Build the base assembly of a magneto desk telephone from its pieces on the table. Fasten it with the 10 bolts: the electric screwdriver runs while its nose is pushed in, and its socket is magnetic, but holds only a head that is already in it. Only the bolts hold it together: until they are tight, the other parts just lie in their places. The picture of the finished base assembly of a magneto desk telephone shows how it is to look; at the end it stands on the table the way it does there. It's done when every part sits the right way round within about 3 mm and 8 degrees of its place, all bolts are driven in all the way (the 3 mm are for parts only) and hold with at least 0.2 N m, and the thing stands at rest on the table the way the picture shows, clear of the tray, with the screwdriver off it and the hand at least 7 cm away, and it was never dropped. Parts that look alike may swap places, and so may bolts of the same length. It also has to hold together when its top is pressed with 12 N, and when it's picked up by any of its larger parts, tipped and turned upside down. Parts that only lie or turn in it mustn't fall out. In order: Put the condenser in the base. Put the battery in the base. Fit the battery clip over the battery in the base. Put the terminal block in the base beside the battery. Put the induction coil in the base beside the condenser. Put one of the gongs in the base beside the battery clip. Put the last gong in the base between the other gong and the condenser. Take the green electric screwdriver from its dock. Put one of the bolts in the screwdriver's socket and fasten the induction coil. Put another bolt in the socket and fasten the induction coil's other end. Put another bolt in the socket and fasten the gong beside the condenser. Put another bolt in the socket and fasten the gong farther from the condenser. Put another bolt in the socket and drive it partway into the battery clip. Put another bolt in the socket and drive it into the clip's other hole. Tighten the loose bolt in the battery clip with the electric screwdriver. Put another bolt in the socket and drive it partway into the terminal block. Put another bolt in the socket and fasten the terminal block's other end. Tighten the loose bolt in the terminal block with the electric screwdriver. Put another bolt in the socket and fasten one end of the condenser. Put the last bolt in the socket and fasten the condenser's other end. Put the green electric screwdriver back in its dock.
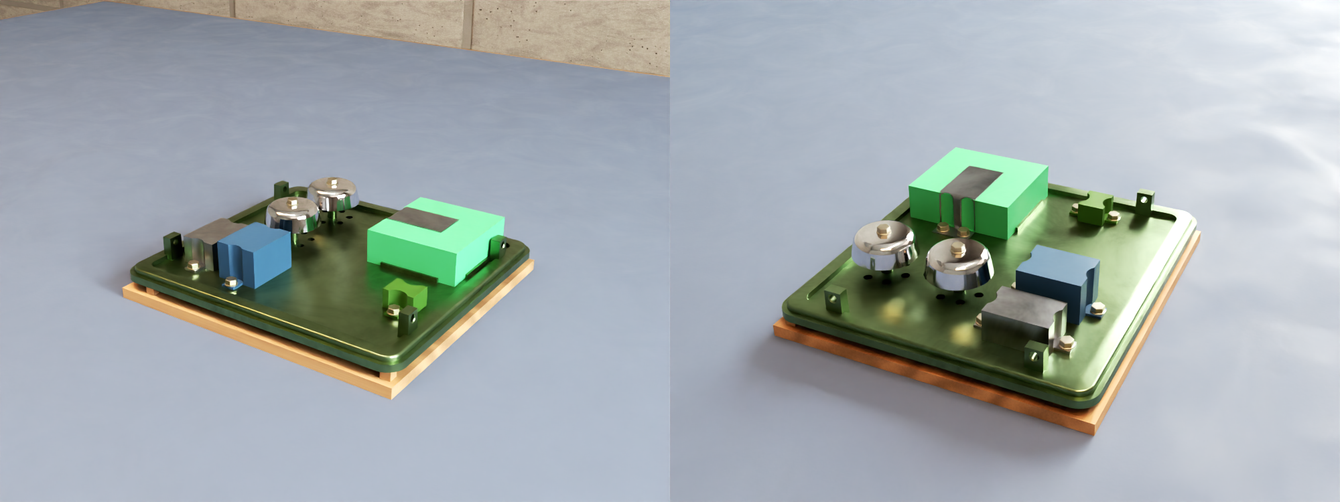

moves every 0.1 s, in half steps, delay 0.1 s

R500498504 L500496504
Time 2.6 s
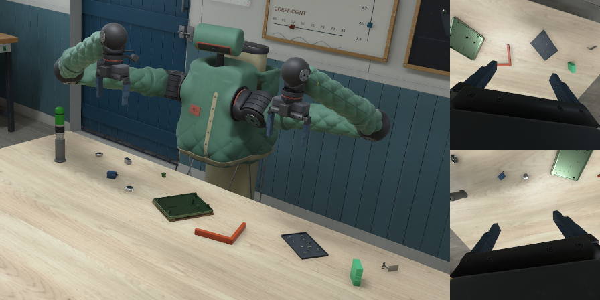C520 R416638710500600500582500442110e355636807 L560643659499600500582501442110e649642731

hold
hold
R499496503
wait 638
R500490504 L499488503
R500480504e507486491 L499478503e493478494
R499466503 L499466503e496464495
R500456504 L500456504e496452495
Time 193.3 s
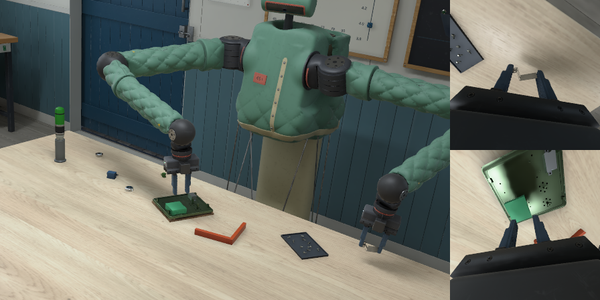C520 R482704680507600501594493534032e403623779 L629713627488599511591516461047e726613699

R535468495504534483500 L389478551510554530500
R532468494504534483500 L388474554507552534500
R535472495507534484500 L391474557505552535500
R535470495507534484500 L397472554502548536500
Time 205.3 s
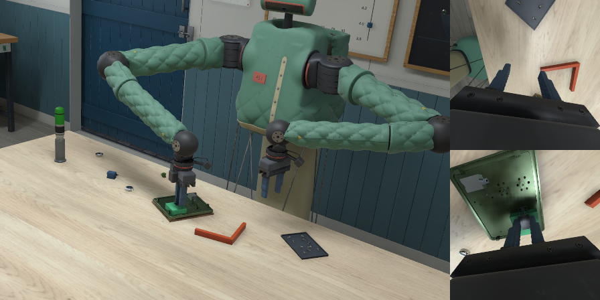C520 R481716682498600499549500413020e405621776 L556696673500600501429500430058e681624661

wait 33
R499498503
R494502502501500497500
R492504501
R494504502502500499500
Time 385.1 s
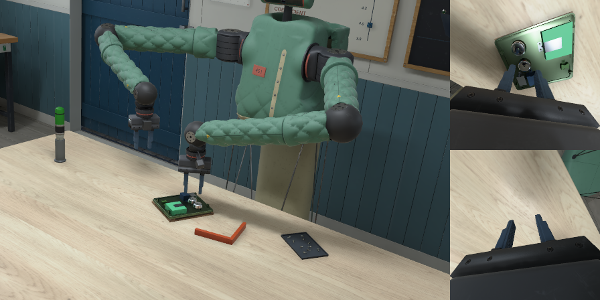C520 R438696756499600500590501543042e384609865 L491711696501600501400501501040e600618646

R490470508500508500500 L519474493500498500500e512484497
R460464514500524500500 L550480480500494500500
R432462519500542500500 L581490465500490500500
R412464522500552500500 L599496456500486500500
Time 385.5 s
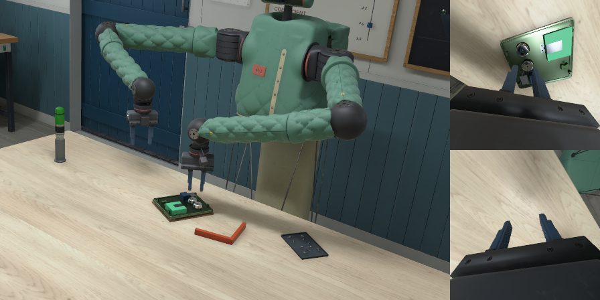C520 R434691757500600500593501536057e384607870 L495707694500600501400500499030e606615645

R404462523500556500500 L604494452500484500500e607492498
R404464523501556502500e510490548 L602494455500486500500
R405466525501556502500 L603496456500486500500
R402460524500558500500 L607494455500486500500
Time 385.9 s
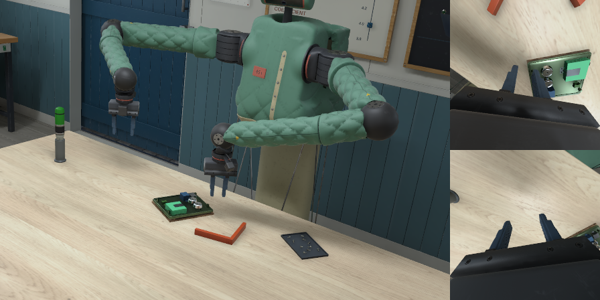C520 R416685762500600500600500498057e387607883 L515707685500600501401500489030e629613645

R403466528500556500500 L608506459500486500500
R401458527501556502500 L603500456500486500500
R401458527501556502500 L601502455499486498500
R403462526500556500500 L598502450499486498500
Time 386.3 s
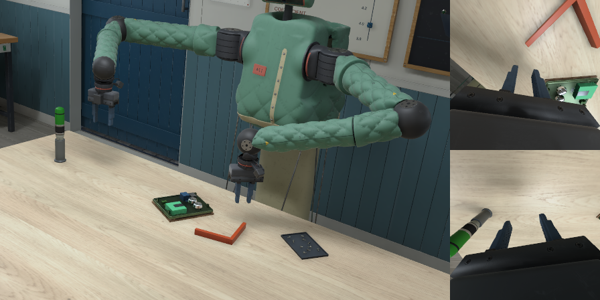C520 R395677767500600500591500458057e390604893 L536707676499600501402500479030e654612650

R403464528500558500500 L599502447500486500500
R407464526501556502500 L598502450500486500500
R409460526501556502500 L598502454500486500500e585492541
R407458526501554502500 L597502457500486500500
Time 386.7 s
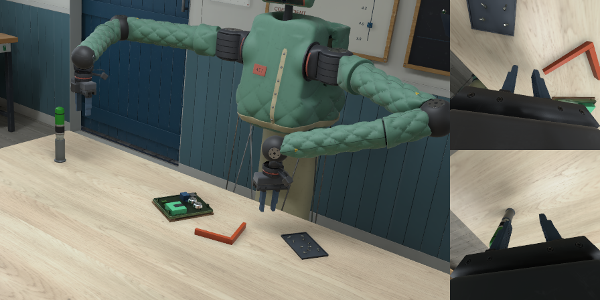C520 R374670773500600500567500425057e392604898 L556708666500600501405500470030e676611658

R410460528501552502500 L596500459500486500500
R422472521501546502500e495490487 L587498465500488500500
R439488514500538500500 L572498471500490500500
R466502507500520500500 L546498481
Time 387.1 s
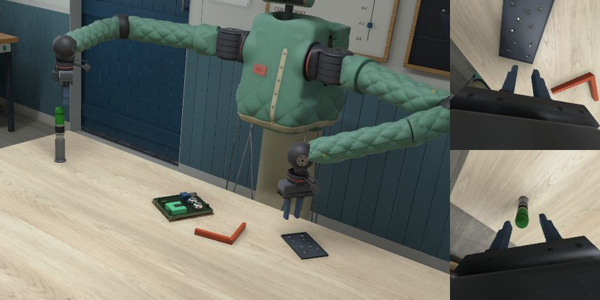C520 R356663778500600500535500406057e392602899 L575708657499600501408500461030e694609668

R485512506501508502500 L527500487499496498500
R498506501 L512496493
hold
hold
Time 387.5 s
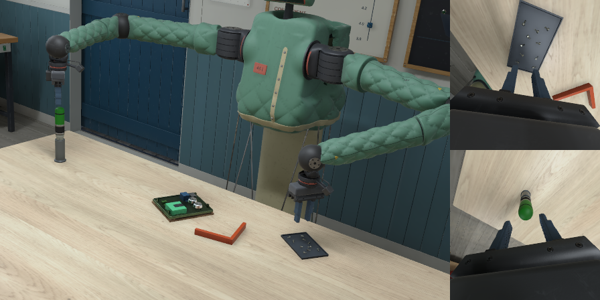C520 R351665779499600501526501403057e392602898 L582708654500600501409500458030e699608672

R503496503
hold
hold
hold
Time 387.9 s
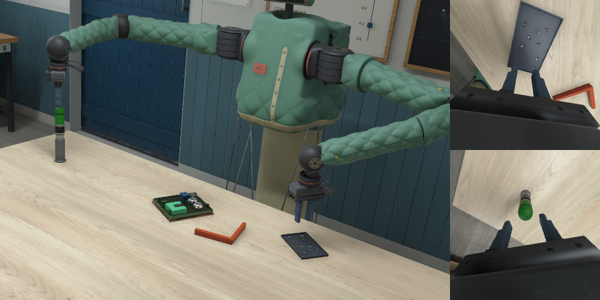C520 R351665779499600501526501403057e392602899 L582708654500600501409500458030e700608672

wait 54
R504504500 L502500499501496502479
R507520501 L504502494501488504500
R511542500 L506506489500476506500
R512560497 L507510484501460508500
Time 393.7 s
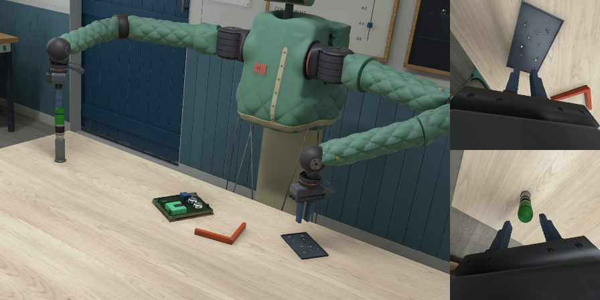C520 R351668779499600501526501403057e392602899 L582709653499600501412499453011e700608672

R509568496 L507512480504448509500
R504568499 L507512475504440511500
R500556500 L509512475505440513500
R501536502 L512514476507440512500
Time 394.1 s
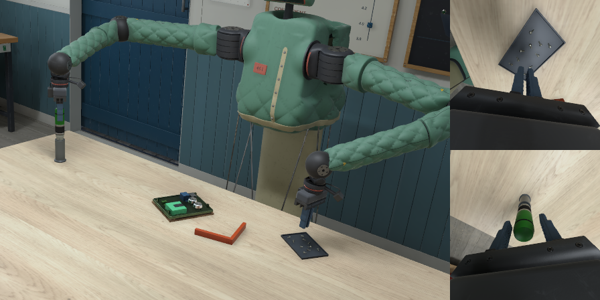C520 R352682778499600501526501403057e391605897 L583711649491600502436496424007e703610675

R501520502 L512512476509440512500
L510512477511442511500e503500501
Re495498487 L507520480509448512500
L507532484507460508500
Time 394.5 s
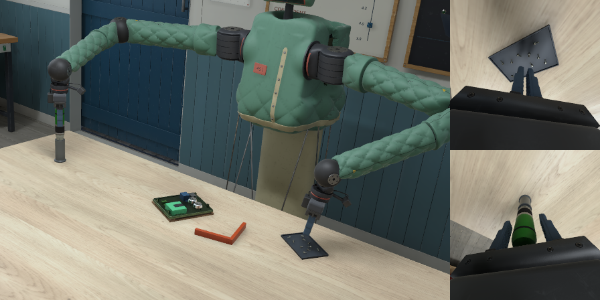C520 R352686778499600501526501403057e391607896 L585715644482598503473498404007e706610677

L506536493506476504500
L503530497
R501496502500500500460 L502516499
R501496502500500500460 L503506501498500501500
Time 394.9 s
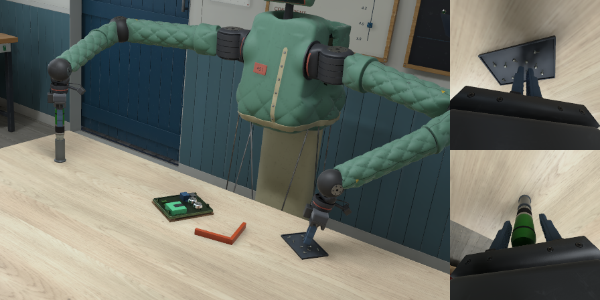C520 R352686778499600501526501403057e391606896 L586721642479598503488501401007e705611677

R503496503500500500460
R504496500498500501490
R504496500497500499490
R503496501499500498490
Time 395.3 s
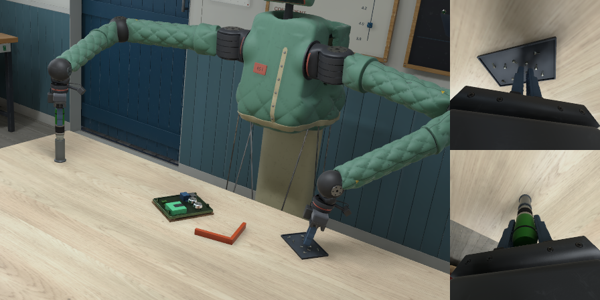C520 R352686778499600500526501403036e391606896 L586722642479598503488500401007e705611677

hold
hold
hold
hold
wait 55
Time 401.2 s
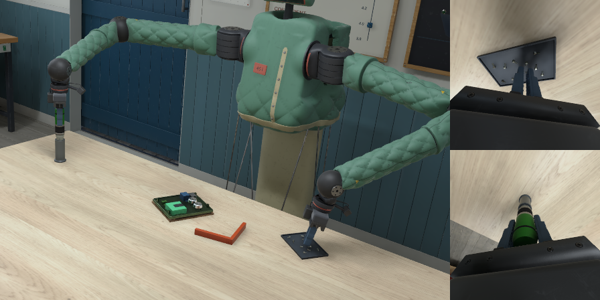C520 R352686778499600500526501403036e391606897 L586722642479598502488500401007e705611677

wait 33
L503500501
L503504501
L504508500
L503510501
L503510501
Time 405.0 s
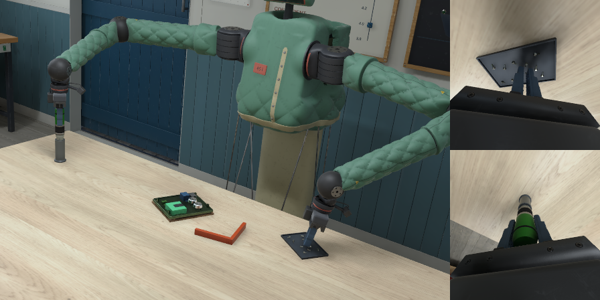C520 R352686778499600500526501403036e391606897 L586723642479598502488500401007e705612677

L501510502
L501508502
L501504502
R503496501500500500500 L503498501
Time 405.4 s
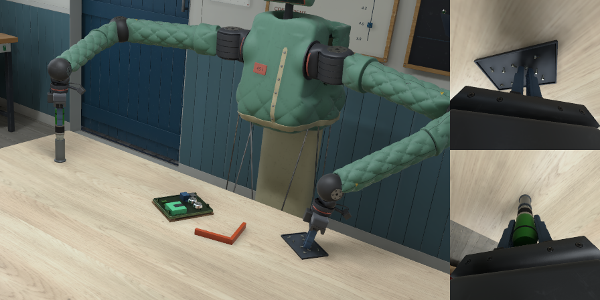C520 R352686778499600500526501403036e391606897 L586725642479598502488500401007e704612676

hold
hold
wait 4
L500498500500500500503
L500498500500500500503
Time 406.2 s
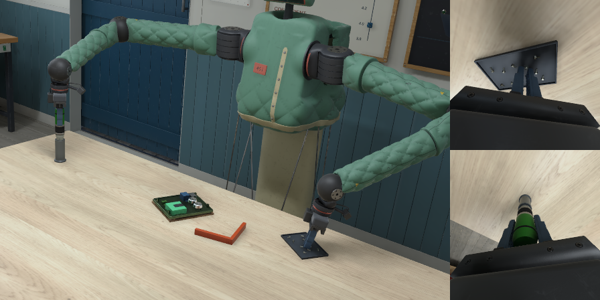C520 R352686778499600500526501403036e391606897 L586725642479598503488500401007e704612676

L501498502501500502503
L501498502501500502496
hold
hold
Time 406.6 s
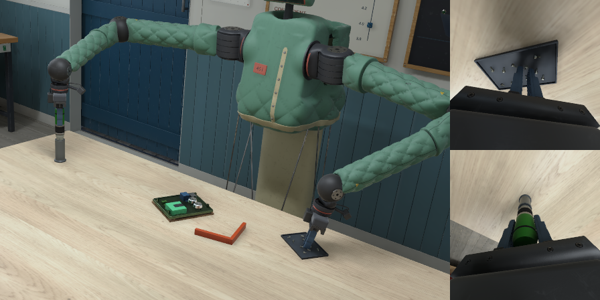C520 R352686778499600500526501403036e391606897 L586725642478598503488500401010e705612676

L503498501
hold
L503498501500500500495
hold
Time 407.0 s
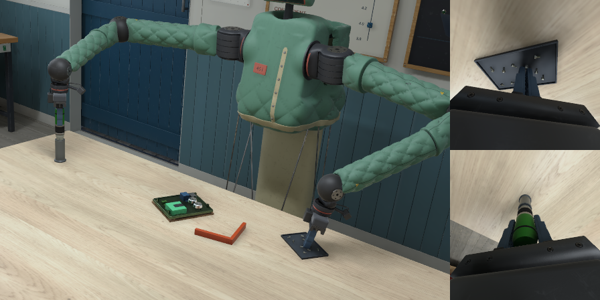C520 R352686778499600500526501403036e391606897 L586725642478598503488500401002e704612676

hold
hold
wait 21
R503494501
R503482501 L503494501
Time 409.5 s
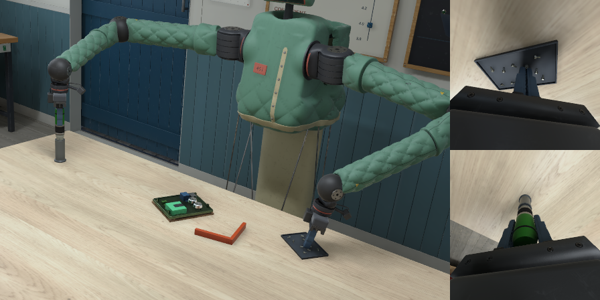C520 R352686778499600500526501403036e391606897 L586725642479598503488500401002e704612676

R501464502 L503488501
R498432501 L503480501
R496402501 L501472502498502501500
R499386503 L492470507492508501500
